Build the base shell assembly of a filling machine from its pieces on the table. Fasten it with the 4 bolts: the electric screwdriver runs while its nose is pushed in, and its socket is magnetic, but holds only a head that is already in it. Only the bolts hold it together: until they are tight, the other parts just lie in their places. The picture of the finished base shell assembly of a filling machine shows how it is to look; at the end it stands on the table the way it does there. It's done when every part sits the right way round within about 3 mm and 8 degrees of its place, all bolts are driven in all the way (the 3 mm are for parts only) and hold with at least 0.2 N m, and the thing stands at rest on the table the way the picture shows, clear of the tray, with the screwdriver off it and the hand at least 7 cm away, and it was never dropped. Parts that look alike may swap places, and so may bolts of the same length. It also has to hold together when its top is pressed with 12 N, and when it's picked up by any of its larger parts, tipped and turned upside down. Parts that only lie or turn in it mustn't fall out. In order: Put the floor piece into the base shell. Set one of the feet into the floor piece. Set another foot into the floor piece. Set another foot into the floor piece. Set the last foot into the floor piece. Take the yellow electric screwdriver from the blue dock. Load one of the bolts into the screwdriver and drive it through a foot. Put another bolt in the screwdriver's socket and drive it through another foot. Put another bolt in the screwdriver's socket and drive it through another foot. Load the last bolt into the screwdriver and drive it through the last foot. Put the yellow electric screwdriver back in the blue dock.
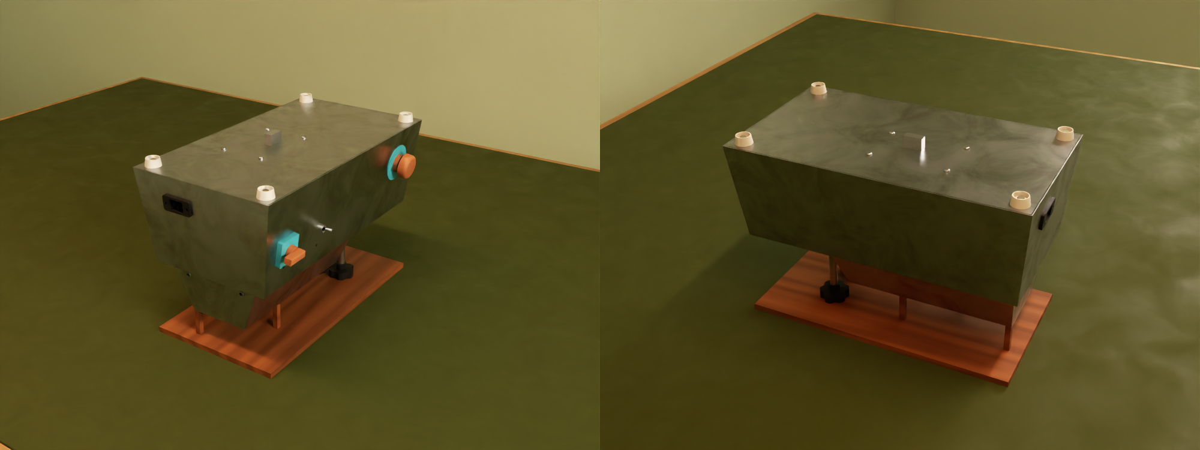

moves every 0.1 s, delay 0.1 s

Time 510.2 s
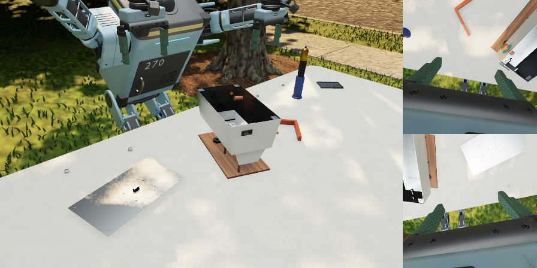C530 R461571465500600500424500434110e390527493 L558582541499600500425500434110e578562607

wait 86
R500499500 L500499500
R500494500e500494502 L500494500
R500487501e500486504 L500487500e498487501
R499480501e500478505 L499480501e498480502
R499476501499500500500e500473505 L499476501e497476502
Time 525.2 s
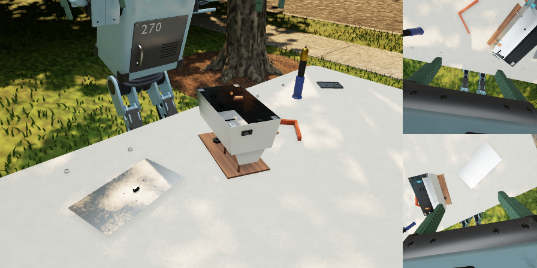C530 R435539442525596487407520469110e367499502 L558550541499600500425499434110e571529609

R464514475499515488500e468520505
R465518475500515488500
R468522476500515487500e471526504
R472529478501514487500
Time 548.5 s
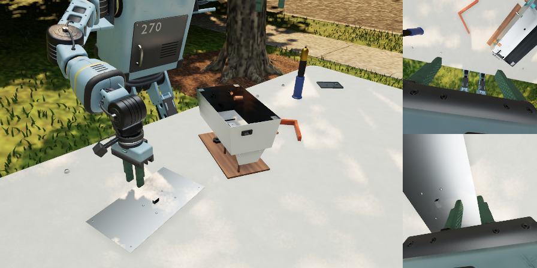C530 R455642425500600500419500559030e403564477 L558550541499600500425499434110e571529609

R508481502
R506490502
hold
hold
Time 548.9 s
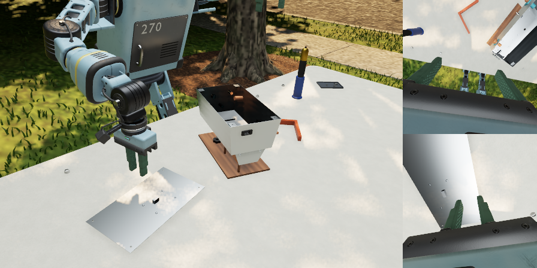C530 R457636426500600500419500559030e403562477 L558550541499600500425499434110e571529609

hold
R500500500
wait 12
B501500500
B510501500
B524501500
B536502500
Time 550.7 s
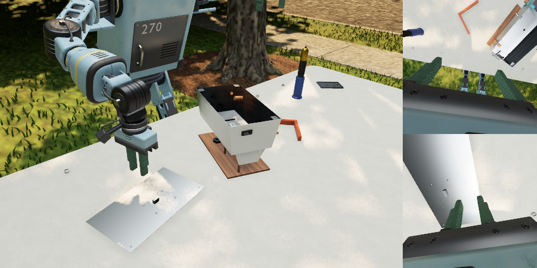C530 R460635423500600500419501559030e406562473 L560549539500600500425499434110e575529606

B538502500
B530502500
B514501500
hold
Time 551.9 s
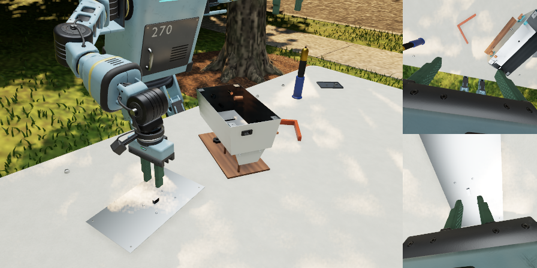C530 R469636414500600500419500559030e414562465 L569550530499600500425499434110e583529597

hold
hold
hold
hold
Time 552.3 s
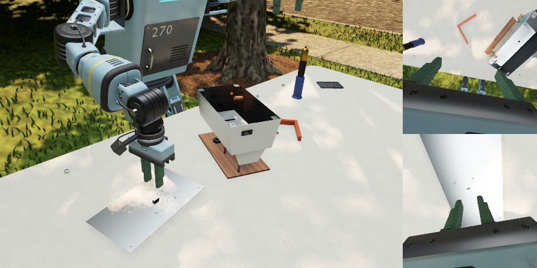C530 R469636414500600500419500559030e415562465 L570550529499600500425499434110e583529597

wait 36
R500501500
R501507500
R501514500
R501521500
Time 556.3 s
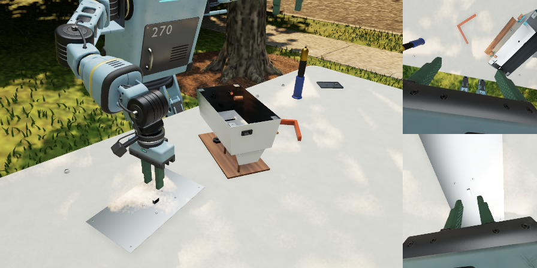C530 R469640414500600500419500559030e416564465 L569550529499600500425499434110e583529597

R500525499
R500522500
R500515500
R500507500
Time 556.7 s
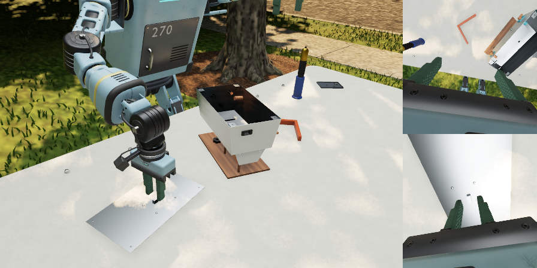C530 R469649414500600500419500559030e419569466 L570550529499600500425499434110e583529597

R500502500
hold
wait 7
R500502500
R501504500
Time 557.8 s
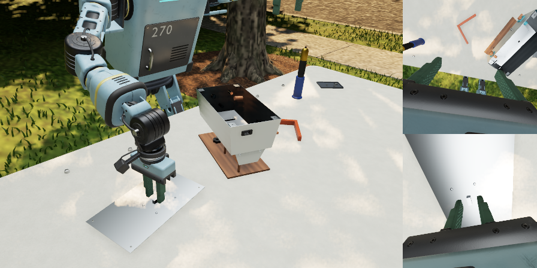C530 R469649414500600500419500559030e419569466 L569550529499600500425499434110e583529597

R501505500
R500504500
R500504500
R500503500
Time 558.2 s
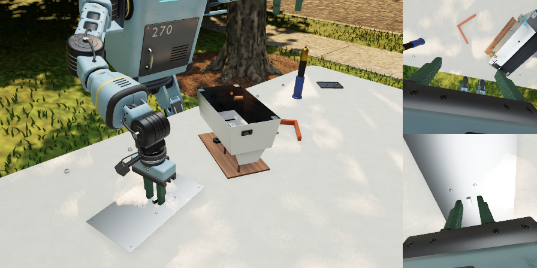C530 R470651414500600500419500559030e420570467 L569550529499600500425499434110e583529597

R500502499
R499502499
hold
R500501500
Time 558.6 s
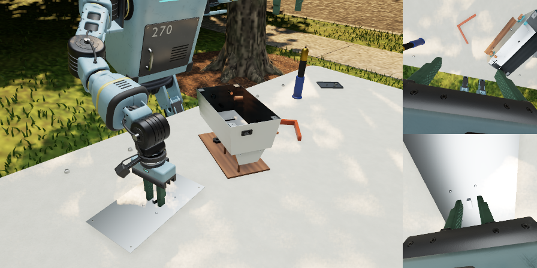C530 R469652414500600500419500559030e420571467 L569550529499600500425499434110e583529597

R500502500
R500502500
R500500500
hold
hold
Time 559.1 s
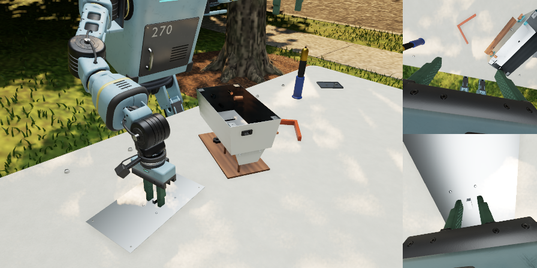C530 R469652413500600500419500559030e421571467 L569550529499600500425499434110e583529597

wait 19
R500500500500500500470
hold
hold
hold
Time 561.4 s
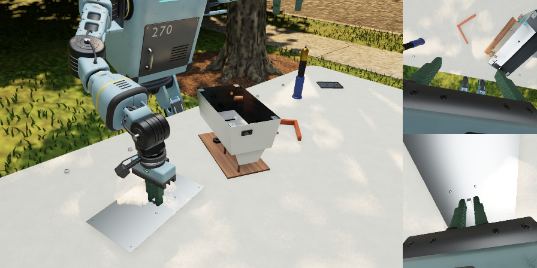C530 R469652413500600500419500559008e421571467 L569550529499600500425499434110e583529597

hold
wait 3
R500495500500498500500
R500486500500494500500
R501472500500488500500
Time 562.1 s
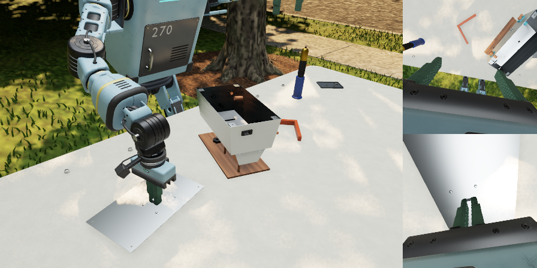C530 R469651414500600500417500556008e419570467 L570550529499600500425500434110e583529597

R503458503500479500500
R505455507500470500500
R506456507500463500500
R506459507500459500500e492480497
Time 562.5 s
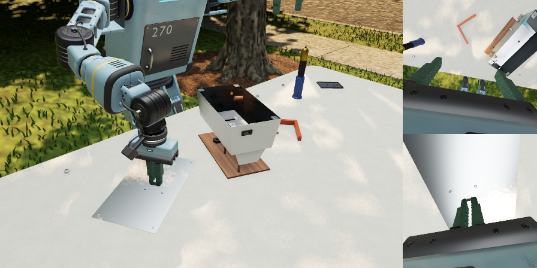C530 R471633416499600500401499515008e414562465 L569550529499600500425499434110e583529597

R506460507500458500500
R505460508500458500500
R505461508500458500500
R505460507500458500500e497482499
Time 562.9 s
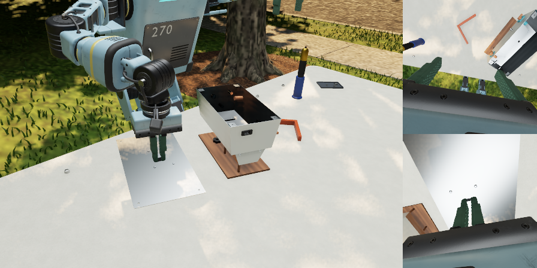C530 R473617419500600500413500452008e411555464 L570550529499600500425500434110e583529597

R505460507500458500500
R506461508500459500500
R507464511501458500500
R510469514500457500500e501486500
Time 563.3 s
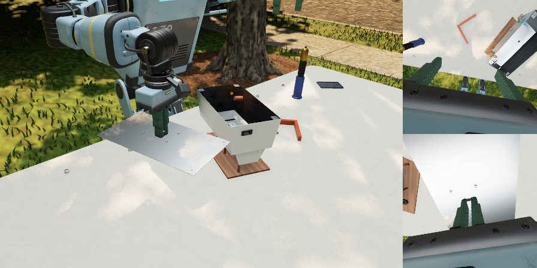C530 R476601423500600500460500408008e411548464 L569550529499600500425500434110e583529597

R514478519500458500500
R517487524500459500500
R520494527500458500500e506497500
R521498530500458500500
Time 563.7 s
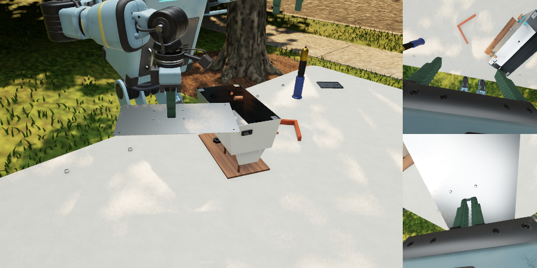C530 R483595433500600500524500403008e413545464 L570550529499600500425500434110e583529597

R522498532500458500500
R523497533500458500500e512499500
R522499533500458500500
R522500532500458500500
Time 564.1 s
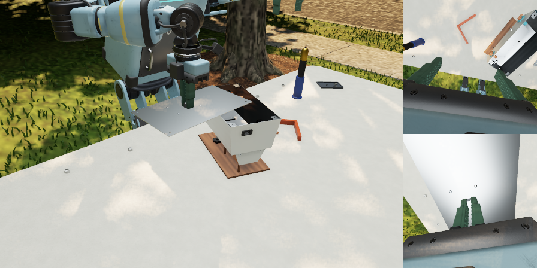C530 R493596447500600500579500438008e418546464 L570550529499600500425500434110e583530597

R521499531500459500500e516499502
R521499531501459500500
R520499530501462500500e517498502
R518500527500467500500
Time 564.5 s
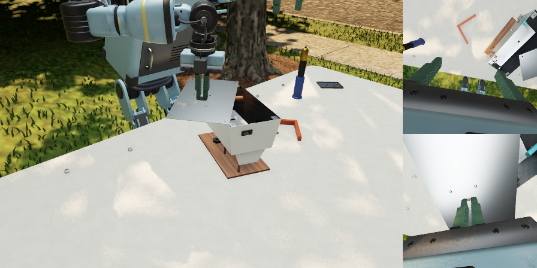C530 R502597460499600501600501496008e425546464 L570550529499600500425500434110e583529597

R515497521500472499500
R511497516500478499500
R507499511500485500500
R505498507500491500500
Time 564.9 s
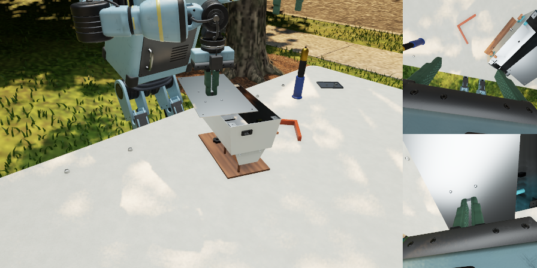C530 R507597468500600500595500531008e430547465 L569550529499600500425500434110e583529597

hold
hold
R499497500500500500500
hold
hold
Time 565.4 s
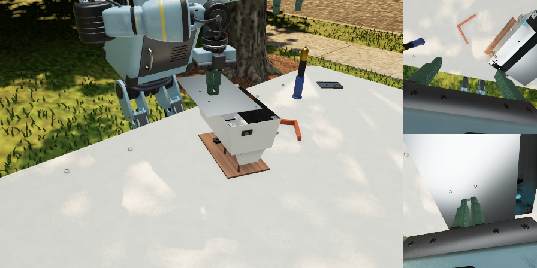C530 R508597468500600501594500534008e431547465 L570550529499600500425499434110e583529597

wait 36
R502498502
R508498505499500500500
R515499509499500501500e517496505
R523500514498500502500
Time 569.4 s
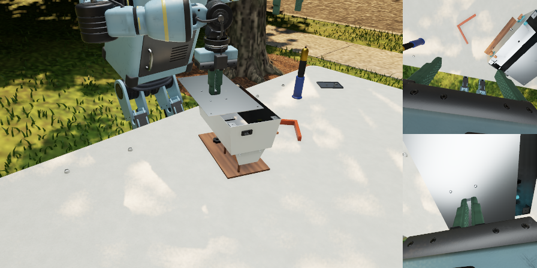C530 R511597470499600500594501534008e435546466 L569550529499600500425500434110e583529597

R528501516497500501500
R528505517497499501500
R523505514498499501500
R514510509499500501500
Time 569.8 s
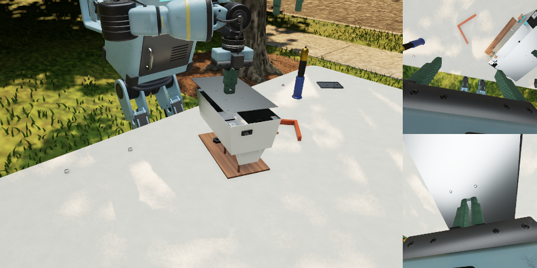C530 R523600477497600496594504534008e447547471 L570550529499600500425500434110e583529597

R505515504e507505502
R500514501
R500508500
R500501500
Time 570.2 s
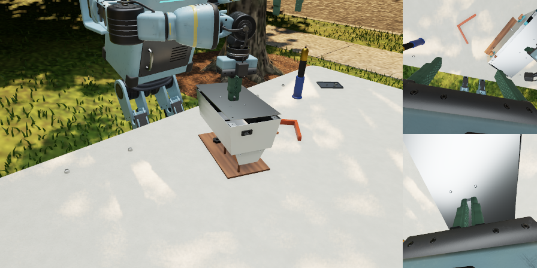C530 R524606478497600496594505534008e449549471 L570550529499600500425500434110e583529597

hold
hold
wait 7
R500499501
R500500501
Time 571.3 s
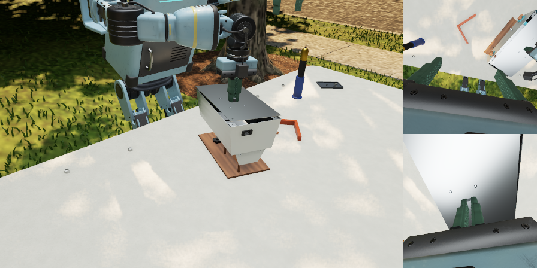C530 R524607478497600496594505534008e449550471 L570550529499600500425499434110e583529597

R500501501
R500501500
R500501500
R500500501
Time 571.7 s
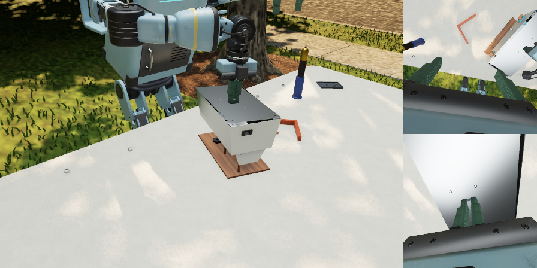C530 R524608478497600496594505534008e449551471 L570550529499600500425499434110e583529597

R500500501
hold
R499500500
R499500500
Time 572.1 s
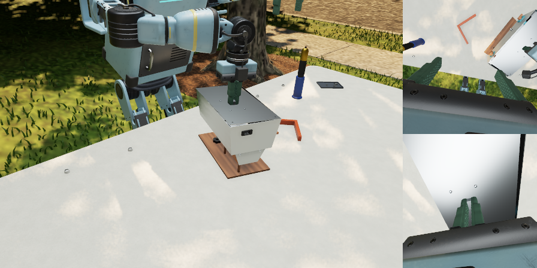C530 R524609478497600497594504534008e449551471 L570550529499600500425499434110e583529597

R500500500
R500500500
R500501500
R500497500499500500500
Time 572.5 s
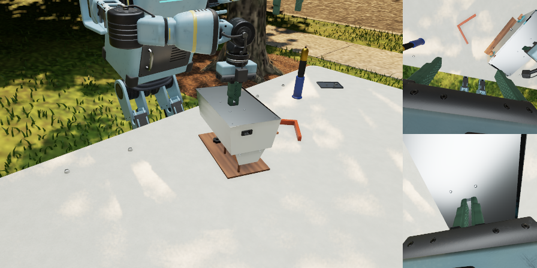C530 R524610478497600497594503534008e449552471 L570550529499600500425499434110e583529597

hold
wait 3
R500497500499500500500
hold
hold
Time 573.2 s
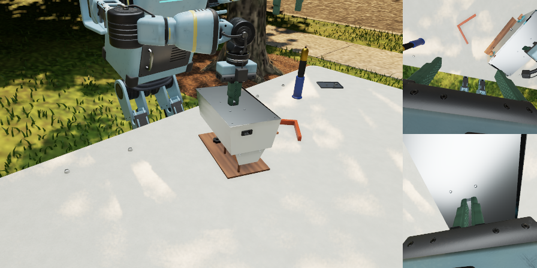C530 R524609478497600497594504534008e449551471 L570550529499600500425499434110e583529597

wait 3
R499498500499500500500
R499498501498500500500
hold
hold
R500499501
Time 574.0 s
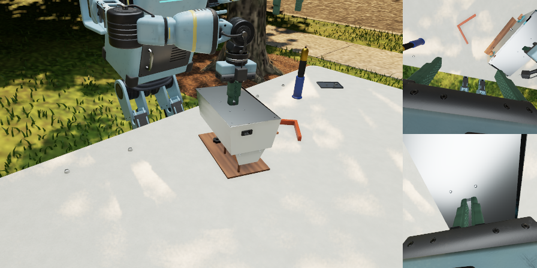C530 R524609478497600496594504534008e449551471 L570550529499600500425499434110e583529597

hold
R499499502
R499498502
hold
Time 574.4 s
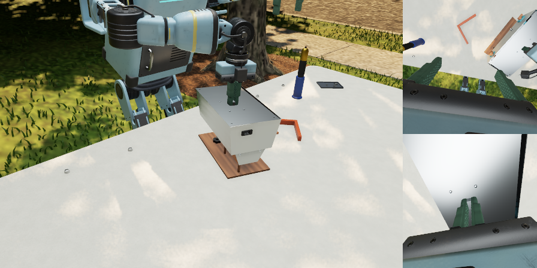C530 R524610479497600496594504534008e449552471 L570550529499600500425499434110e583529597

R499497501
R499497502
hold
R500498501
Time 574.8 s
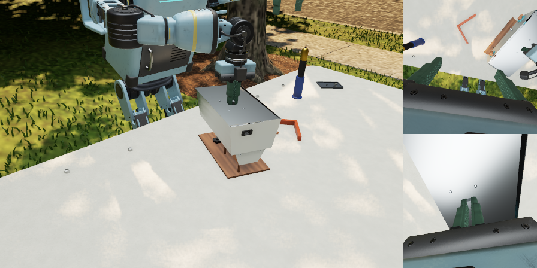C530 R524610479497600496594504534008e449551471 L570550529499600500425499434110e583529597

R500498501
R500498501
R499498501
hold
R499497501
R499497502
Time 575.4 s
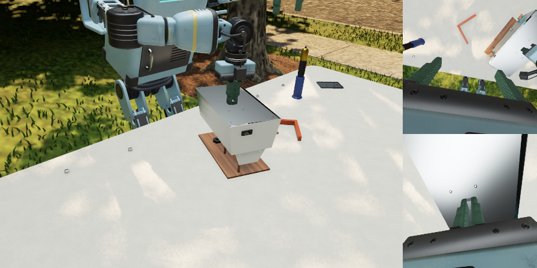C530 R523610480497600496594504534008e448552471 L570550529499600500425499434110e583529597

hold
R500498503
hold
R500497501499500500500
R500498501
R501498501500499500500
hold
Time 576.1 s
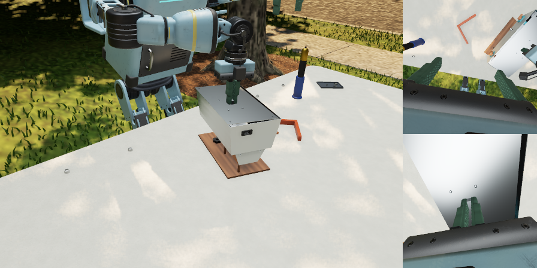C530 R523609480497600495594504533008e448552471 L570550529499600500425499434110e583529597

hold
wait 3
R500498501
R501498501
hold
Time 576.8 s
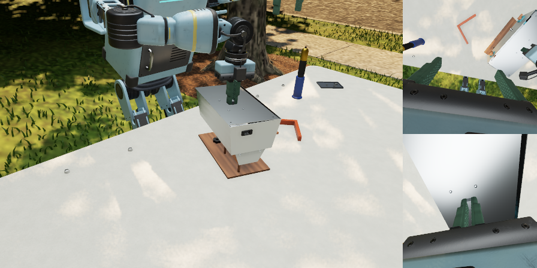C530 R524610480497600496594504534008e449552471 L570550529499600500425500434110e583529597

R501498501
R501498501
hold
R501497501
R500497501
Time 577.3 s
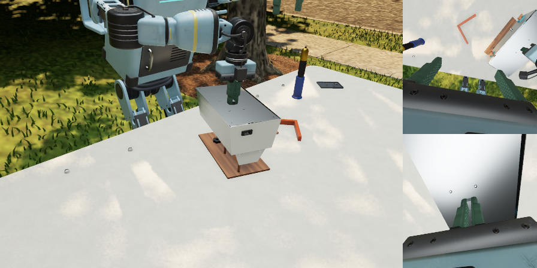C530 R524610480497600496594504534008e449552471 L570550529499600500425500434110e583529597

hold
R499498500
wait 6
R501498501
hold
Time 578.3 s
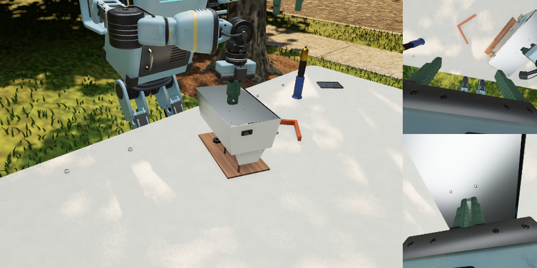C530 R524610480497600496594504534008e449552471 L570550529499600500425499434110e583529597

R502498501
hold
R501497501
R501497501
